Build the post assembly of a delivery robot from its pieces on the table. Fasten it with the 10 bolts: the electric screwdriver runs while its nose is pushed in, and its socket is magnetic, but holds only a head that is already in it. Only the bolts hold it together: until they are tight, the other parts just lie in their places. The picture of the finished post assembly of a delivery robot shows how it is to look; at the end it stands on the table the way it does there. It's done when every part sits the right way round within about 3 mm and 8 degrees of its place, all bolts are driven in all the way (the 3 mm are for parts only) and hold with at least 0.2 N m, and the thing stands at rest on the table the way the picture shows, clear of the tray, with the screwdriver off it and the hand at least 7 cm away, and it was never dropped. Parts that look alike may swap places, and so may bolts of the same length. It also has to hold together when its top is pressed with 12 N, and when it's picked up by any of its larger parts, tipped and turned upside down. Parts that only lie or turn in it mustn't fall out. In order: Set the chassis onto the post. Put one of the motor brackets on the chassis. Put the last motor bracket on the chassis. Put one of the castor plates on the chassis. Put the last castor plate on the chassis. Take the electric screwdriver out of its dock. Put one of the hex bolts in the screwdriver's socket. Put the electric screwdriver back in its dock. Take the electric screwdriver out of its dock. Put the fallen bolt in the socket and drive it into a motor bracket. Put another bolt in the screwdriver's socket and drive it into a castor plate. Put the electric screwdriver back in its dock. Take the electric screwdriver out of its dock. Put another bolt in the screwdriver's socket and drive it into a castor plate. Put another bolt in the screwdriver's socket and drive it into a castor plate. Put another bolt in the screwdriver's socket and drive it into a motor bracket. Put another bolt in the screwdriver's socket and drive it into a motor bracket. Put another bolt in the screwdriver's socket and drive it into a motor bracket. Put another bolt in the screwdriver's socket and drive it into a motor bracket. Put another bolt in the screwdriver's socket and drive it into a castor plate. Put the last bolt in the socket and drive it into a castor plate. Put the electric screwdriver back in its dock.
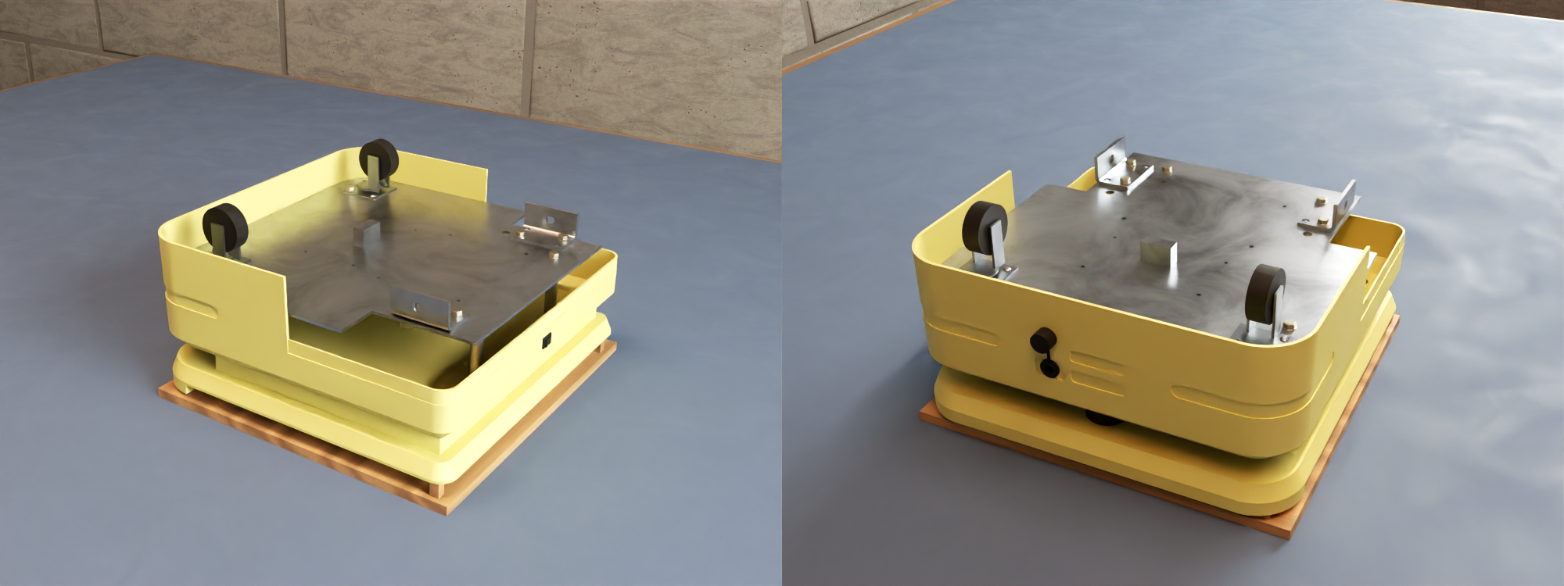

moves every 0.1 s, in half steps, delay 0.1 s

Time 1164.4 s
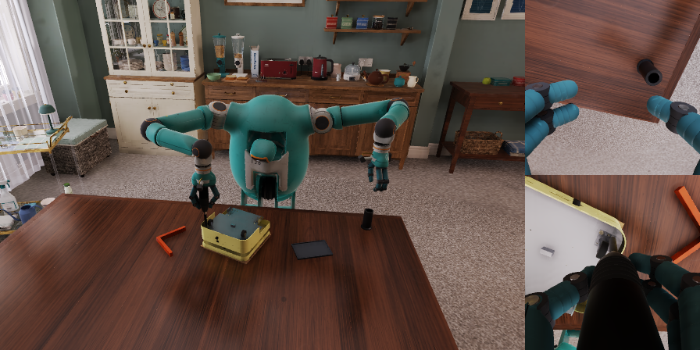C527 R445682537498600502400498501021t500481646i512522646m488516646e389622583 L611664545500600500492500600060t500539638i512462638m488462638e646607611

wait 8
R498498501
hold
R498498501
hold
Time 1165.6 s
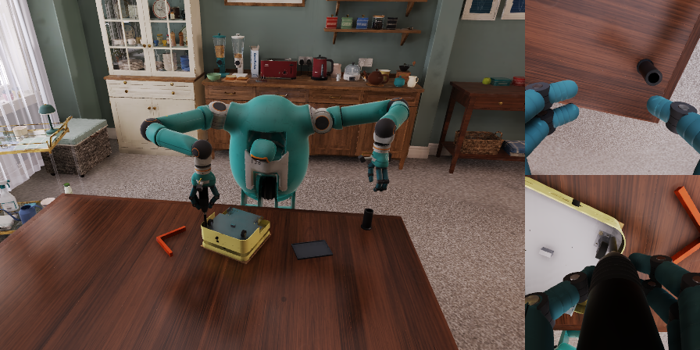C527 R445682537498600501400498501021t500481646i512522646m488516646e389622583 L611664545500600500492500600060t500539638i512462638m488462638e646607611

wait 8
R501502502
R503504501
hold
R500500500
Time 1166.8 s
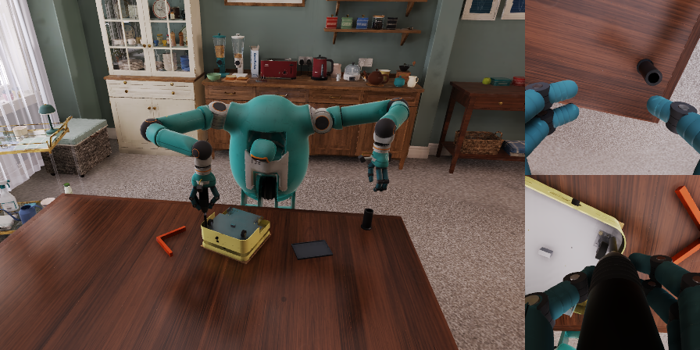C527 R445683537498600501400498501021t500481646i512522646m488516646e389623584 L611664545500600500492500600060t500539638i512462638m488462638e646607611

hold
hold
hold
R500502500
R500506500m500482493
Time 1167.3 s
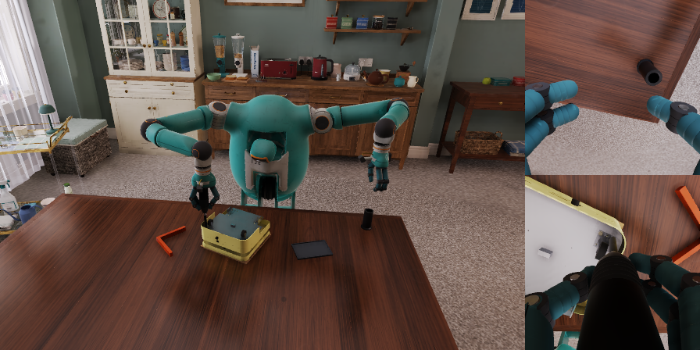C527 R445683537498600501400498501021t500481646i512522646m488516646e389623584 L611664545500600500492500600060t500539638i512462638m488462638e646607611

R501510502
R501512502
R499512503
hold
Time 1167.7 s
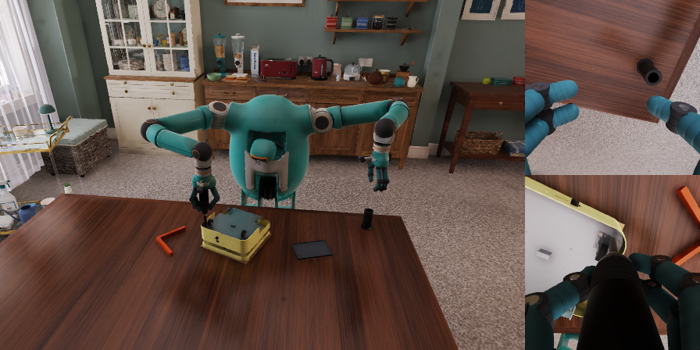C527 R445684537498600501400498501021t500481645i512522646m488516647e389623584 L611664545500600500492500600060t500539638i512462638m488462638e646607611

hold
hold
R499510503
hold
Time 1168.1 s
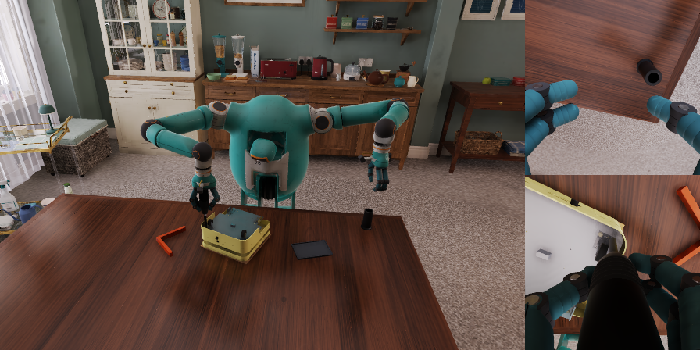C527 R445685537498600501400498501021t500481645i512522646m488516646e389624584 L611664545500600500492500600060t500539638i512462638m488462638e646607611

hold
hold
R499510503
hold
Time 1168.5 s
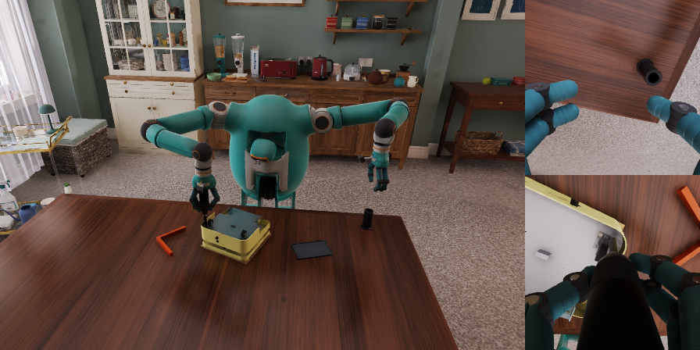C527 R445685537498600501400498501021t500481645i512522646m488516646e389624584 L611664545500600500492500600060t500539638i512462638m488462638e646607611

hold
hold
R499510503
hold
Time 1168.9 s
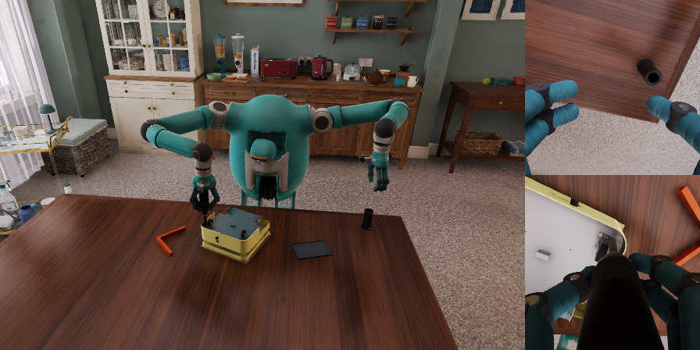C527 R445685537498600501400498501021t500481645i512522646m488516646e389624584 L611664545500600500492500600060t500539638i512462638m488462638e646607611

R499510503
hold
R499510503
R499512503
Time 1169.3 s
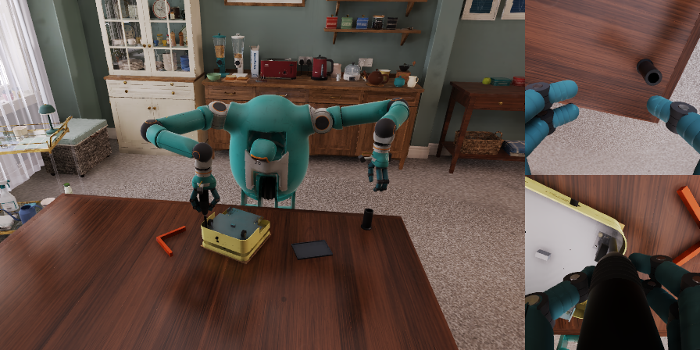C527 R445685537498600501400498501021t500481645i512522646m488516646e389624584 L611664545500600500492500600060t500539638i512462638m488462638e646607611

hold
hold
hold
hold
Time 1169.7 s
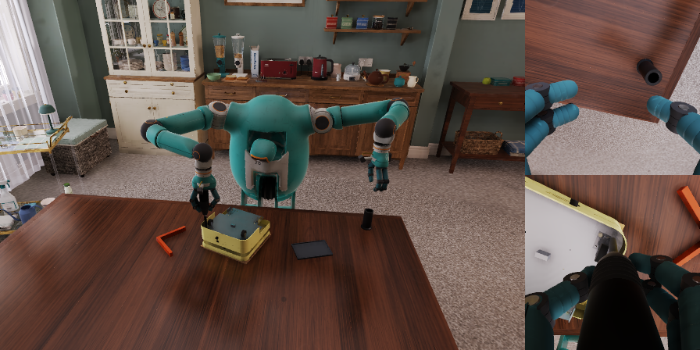C527 R445685537498600500400498501021t500481645i512522646m488516646e389624584 L611664545500600500492500600060t500539638i512462638m488462638e646607611

hold
hold
hold
R499512503
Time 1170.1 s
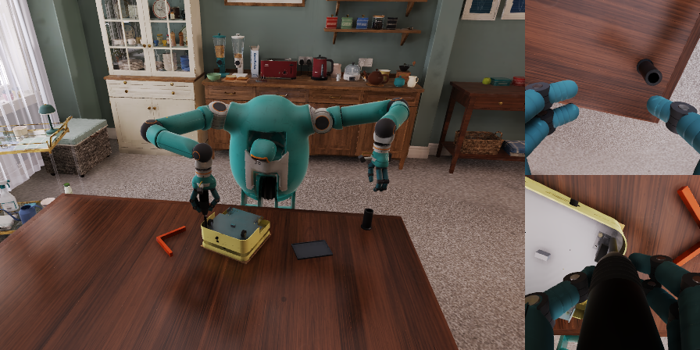C527 R445685537498600501400498501021t500481645i512522646m488516646e389624584 L611664545500600500492500600060t500539638i512462638m488462638e646607611

hold
hold
hold
hold
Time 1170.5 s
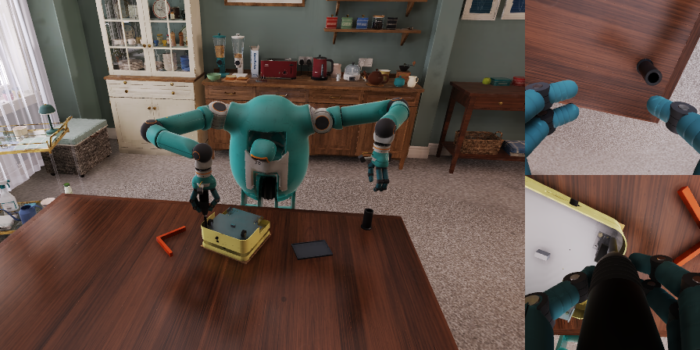C527 R445685537498600501400498501021t500481645i512522646m488516647e389624584 L611664545500600500492500600060t500539638i512462638m488462638e646607611

hold
hold
hold
hold
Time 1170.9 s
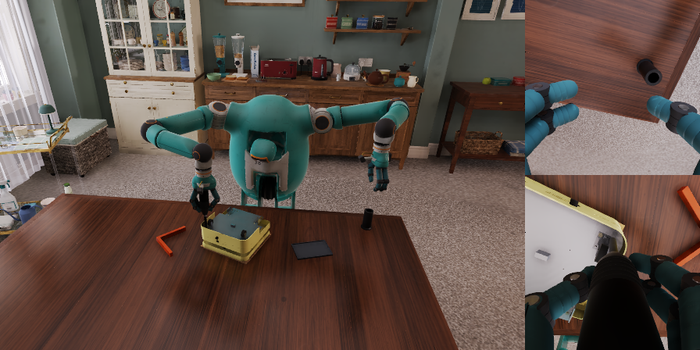C527 R445685537498600500400498501021t500481645i512522646m488516647e389624584 L611664545500600500492500600060t500539638i512462638m488462638e646607611

hold
hold
hold
hold
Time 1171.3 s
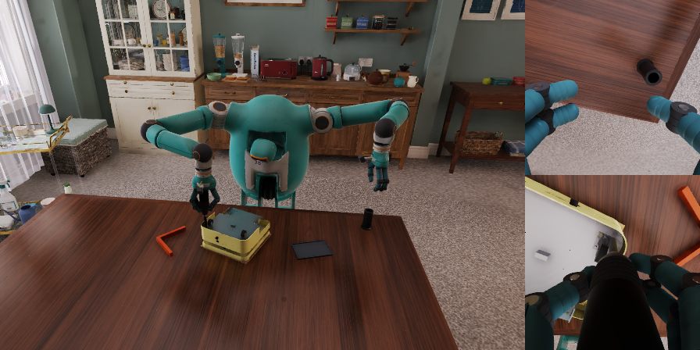C527 R445685537498600500400498501021t500481645i512522646m488516647e389624584 L611664545500600500492500600060t500539638i512462638m488462638e646607611

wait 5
R499508503
R498506501
R498500501
R501494502500500500500
R501490502
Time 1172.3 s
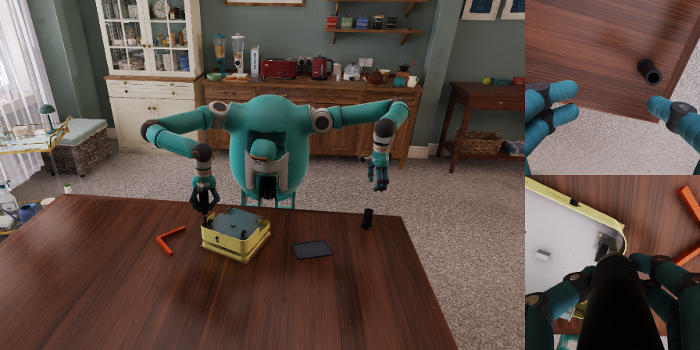C527 R445685537498600501400498501021t500481645i512522646m488516647e389624584 L611664545500600500492500600060t500539638i512462638m488462638e646607611

R500484500m500482492
R501464502
R503450501
R503456501
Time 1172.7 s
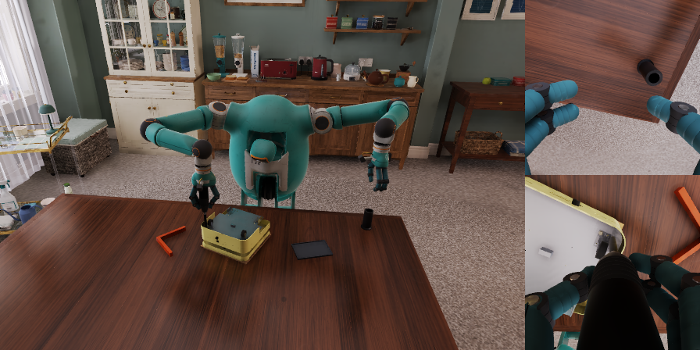C527 R445681537498600500400498501021t500481646i512522646m488516647e388622584 L611664545500600500492500600060t500539638i512462638m488462638e646607611

R500468500
R499484498
R500494500
hold
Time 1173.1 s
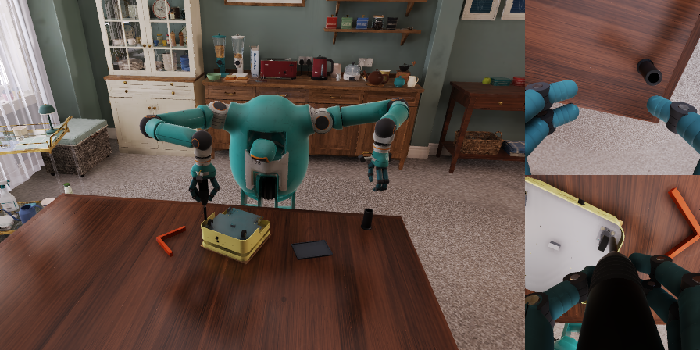C527 R445674537498600500400498501021t500481646i512522646m488516647e389619584 L611664545500600500492500600060t500539638i512462638m488462638e646607611

hold
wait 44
R502496499
R512490501
R525480505
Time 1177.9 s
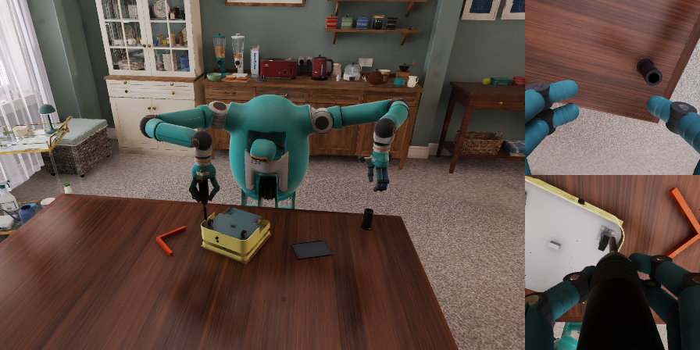C527 R446674537498600501400498501021t500481646i512522646m488516647e389619584 L611664545500600500492500600060t500539638i512462638m488462638e646607611

R551468508
R572460508500498500500
R582464507 L502500499
R587474507
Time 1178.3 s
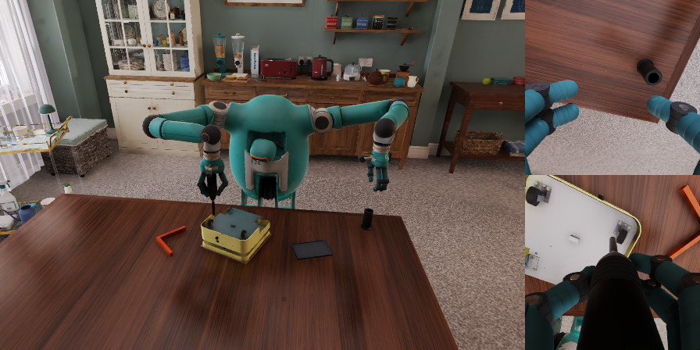C527 R456668539498600501400498501021t500481646i512522646m488516647e394617578 L611664545500600500492500600060t500539638i512462638m488462638e646607611

R590486508
R591494507
R592498509500498500500
R595498510
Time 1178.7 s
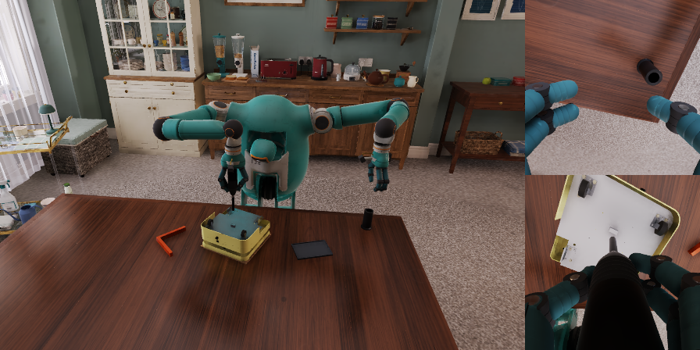C527 R475664540498600501400498500021t500481646i512522646m488516647e408616568 L611664545500600500492500600060t500539638i512462638m488462638e646607611

R592498509
R592500509499498498500
R590508508
R587518507
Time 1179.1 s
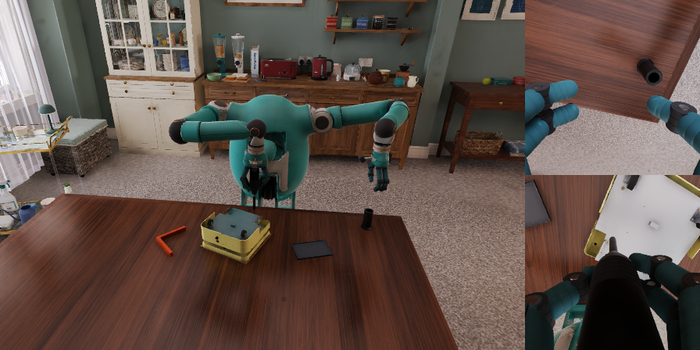C527 R499665542498600501400498499021t500481646i512522646m488516647e430616559 L611664545500600500492500600060t500539638i512462638m488462638e646607611

R585526508501500497500
R576532508
R555528506
R533520503
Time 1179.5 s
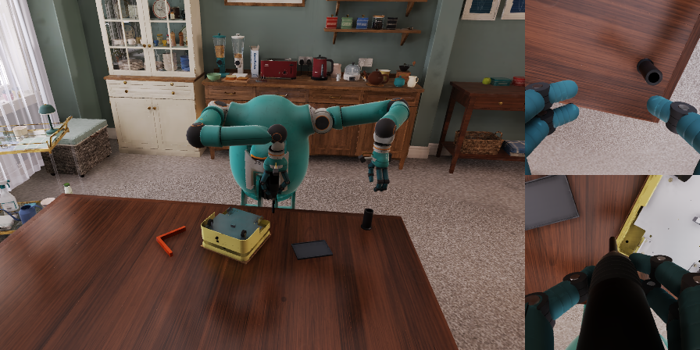C527 R515670544498600502400498499021t500481646i512522646m488516647e442618556 L611664545500600500492500600060t500539638i512462638m488462638e646607611

R514510502
hold
Rt500530485
hold
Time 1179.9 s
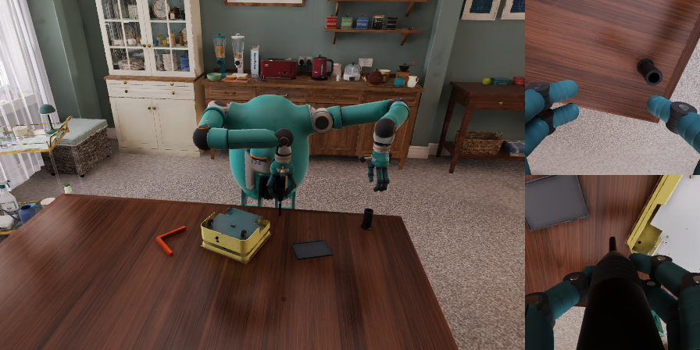C527 R519673544498600501400498499021t500481646i512522646m488516647e447620556 L611664545500600500492500600060t500539638i512462638m488462638e646607611

hold
R500494500
R500482500
R500472500
R500470500
